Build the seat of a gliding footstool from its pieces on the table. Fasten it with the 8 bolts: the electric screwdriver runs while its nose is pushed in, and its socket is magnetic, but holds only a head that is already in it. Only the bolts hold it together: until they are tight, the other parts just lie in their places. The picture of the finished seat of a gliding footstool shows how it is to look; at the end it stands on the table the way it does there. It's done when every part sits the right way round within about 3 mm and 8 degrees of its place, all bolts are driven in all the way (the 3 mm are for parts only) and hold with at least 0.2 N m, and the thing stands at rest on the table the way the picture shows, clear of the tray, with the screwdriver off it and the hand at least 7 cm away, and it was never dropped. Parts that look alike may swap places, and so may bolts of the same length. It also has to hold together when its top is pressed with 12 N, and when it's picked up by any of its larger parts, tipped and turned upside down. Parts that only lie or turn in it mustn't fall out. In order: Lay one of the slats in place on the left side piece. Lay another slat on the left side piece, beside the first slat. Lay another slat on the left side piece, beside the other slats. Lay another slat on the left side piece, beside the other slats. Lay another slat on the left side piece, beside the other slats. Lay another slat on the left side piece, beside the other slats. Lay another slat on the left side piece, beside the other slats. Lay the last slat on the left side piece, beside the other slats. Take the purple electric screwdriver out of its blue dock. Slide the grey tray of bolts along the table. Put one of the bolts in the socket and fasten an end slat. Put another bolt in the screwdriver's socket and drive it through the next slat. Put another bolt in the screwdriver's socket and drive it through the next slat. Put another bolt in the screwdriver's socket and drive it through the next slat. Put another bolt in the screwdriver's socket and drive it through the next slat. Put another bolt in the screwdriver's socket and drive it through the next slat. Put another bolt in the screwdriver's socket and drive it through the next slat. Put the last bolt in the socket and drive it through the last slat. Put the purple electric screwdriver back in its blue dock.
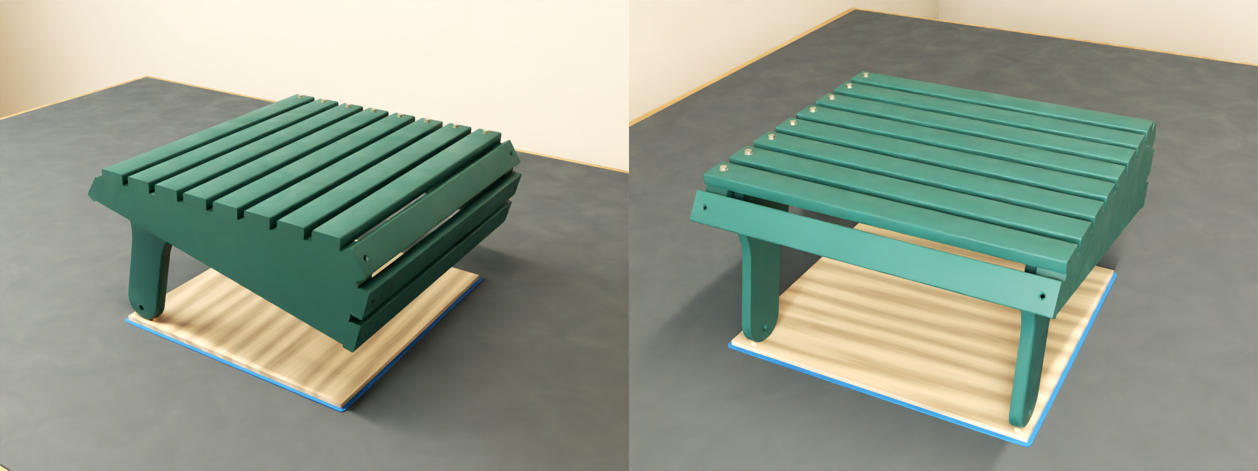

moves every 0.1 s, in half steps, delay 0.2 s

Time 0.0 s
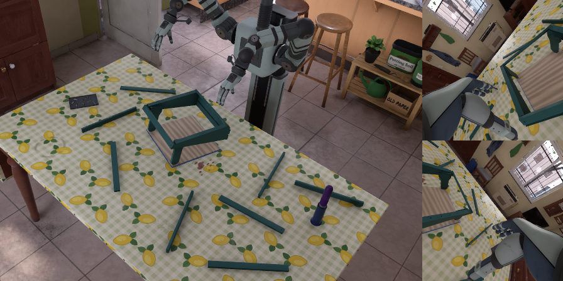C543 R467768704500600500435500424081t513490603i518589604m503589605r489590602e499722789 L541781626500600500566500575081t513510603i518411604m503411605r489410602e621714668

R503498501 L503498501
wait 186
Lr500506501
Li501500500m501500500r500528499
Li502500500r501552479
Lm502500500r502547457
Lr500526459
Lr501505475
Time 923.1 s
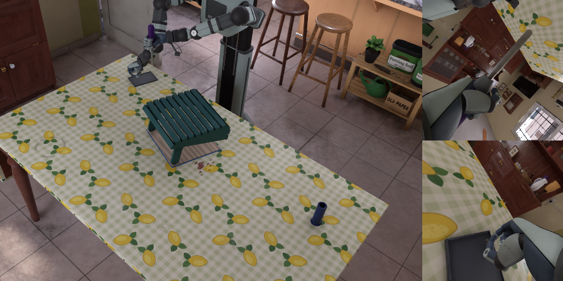C543 R419853757500600500409500541000t515534590i516545591m505538553r492536548e459747777 L443766699435510425575493434000t530447587i517470559m505471558r492473553e555723707

R509484491482480492500i503485489 L468544533515490519500
R507488492477480494500 L464572535521492518500e435578501
R506492494475480495500 L467586531525494516500
R506496499474482498500 L470590525525496514500
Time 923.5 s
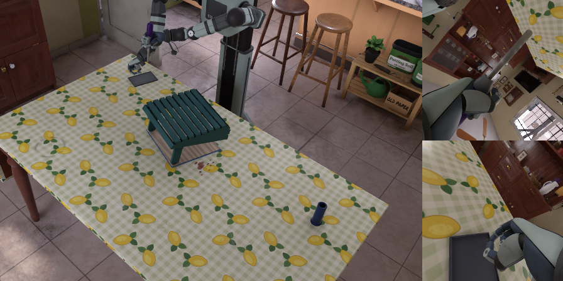C543 R421848755506600492405508530000t515535590i516545591m505538553r492536547e456739781 L439768703438508422579506439000t530447587i517470559m504471558r492473553e548727708

R506500499475482500500 L476592522526498511500e453588514
R504502500473482501500 L479592520530498509500
R503504501474482503500 L482592517532500508500
R501506502474482503500 L481592515532502505500e477586517
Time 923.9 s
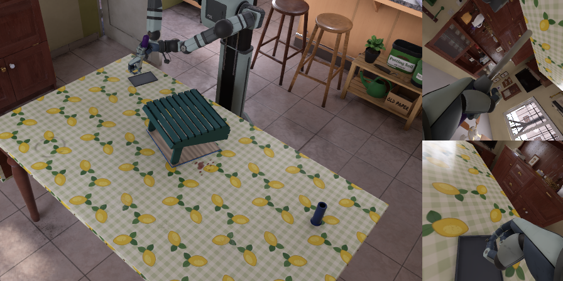C543 R421848754510596475402514514000t515535590i516545591m505538553r492536547e450735787 L432787708440517422579525444000t530447587i517470559m504471558r492473553e537745709

R501508502472482504500 L484592513534502504500i502492489
R499508503472482504500 L487586509536500503500
R500508504473482505500 L489578506538500502500
R499506503473484505500 L491568505537502501500
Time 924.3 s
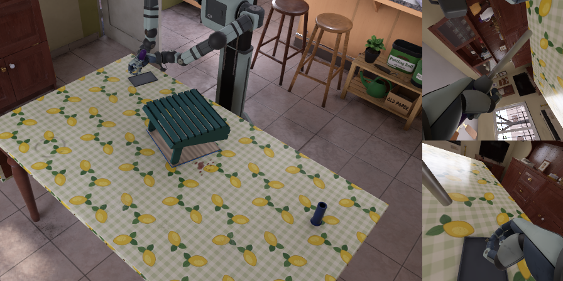C543 R422849753512591461401513501000t515535590i516545591m505538553r492536547e444736793 L428805711439530427578539451000t530447587i517470559m504471558r492473553e532762713

R499506503473484505500 L492560502534502500500m501491492e501556515
R499504503473482505500 L492550502531500499500
R501504502476484506500 L495542503530500500500
R500500500478486505500 L497532504525502500500m500491492
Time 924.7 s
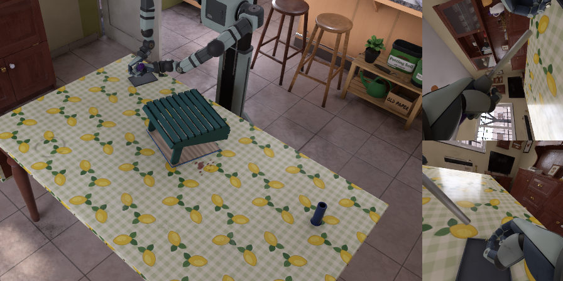C543 R421850753515581444401508485000t515535590i516544591m505538553r492536547e439742798 L425824713438548438577552464000t530447587i517470558m505471558r492473553e531775717

R500500500480486504500t503515491 L499530503520502499500i501492490
R503496496484490504500 L499526503515500499500
R507490487 L498522505511500499500
R508486485496498500500 L498514505
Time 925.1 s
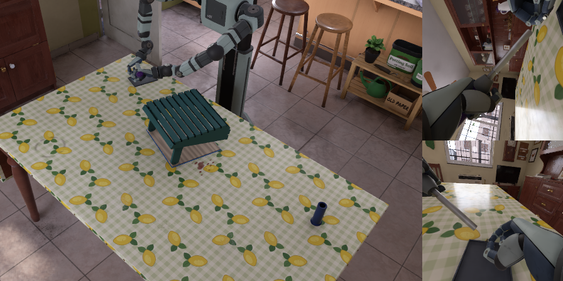C543 R420851753519573434404501473000t515535590i516544591m505538553r492536547e437750799 L423833713438559448577558473000t530447587i517470558m505471558r492473553e531781719

L502504504m499491492
Ri504485488 Li501492489r499491490
hold
R503498501
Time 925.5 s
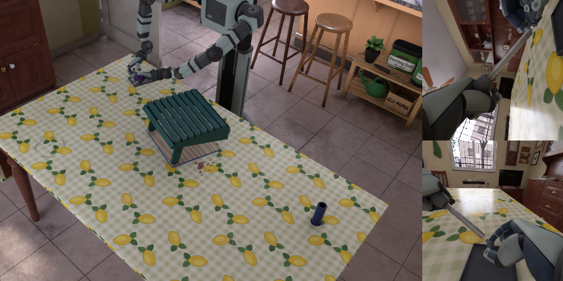C543 R421849751520570431404499471000t515535590i516545591m505538553r492536547e438751799 L422837714438562451577559476000t530447587i517470559m505471558r492473553e530784722

Ri504485488
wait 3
Lr500491490
hold
hold
Li500492490
hold
hold
Lm501491492
hold
hold
Li501492490
Lm500491492
hold
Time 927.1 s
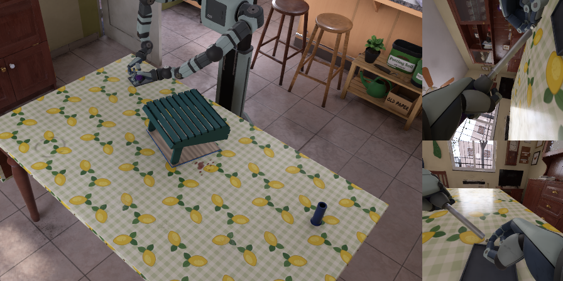C543 R421849751520570431404499471000t515535590i516545591m505538553r492536547e438751799 L422837714438561451577559476000t529447587i517470558m505471558r493473553e530784722

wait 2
Li502492489
Lr499491490
Lm499491492
hold
L506500499503494494500
R502500499 L509502500508488482500
R501500497500502500500i504485487 L512502501510482472500
L514500501509480470500
L514500501509480470500e495490498
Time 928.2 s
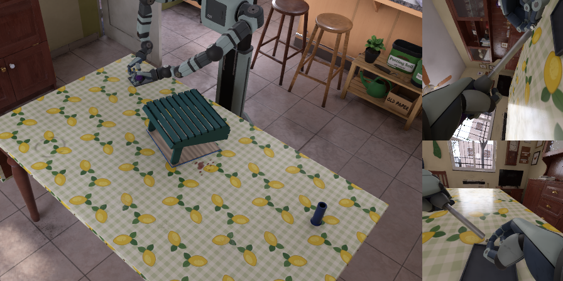C543 R421850750520570431404499471000t515535590i516545591m505538553r492536547e438751799 L423838714444566450581555481000t530447587i517470558m504471558r492473553e530782721

L513500502509482470500i501492490m500491492
L513500502509482470500
Rt503514491 L513498502510480472500
L511498503506484478500
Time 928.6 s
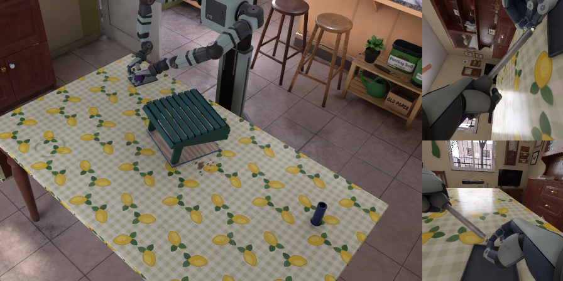C543 R421850750519570431404499472000t515535590i516545591m505538553r492536547e438751799 L426839714466579449593537496000t530447587i517470558m504471558r492473553e530779720

hold
L505496502
L506496499502500499500
L504496500
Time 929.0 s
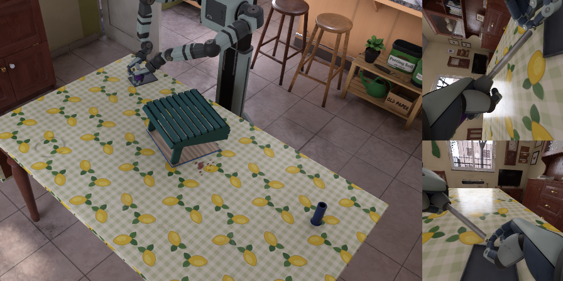C543 R421850750519570431404499472000t515535590i516545591m505538553r492536547e438751799 L428840714483585450597523506000t530447587i517470559m504471558r492473553e526778723

Lm501491492
hold
Li500492489
hold
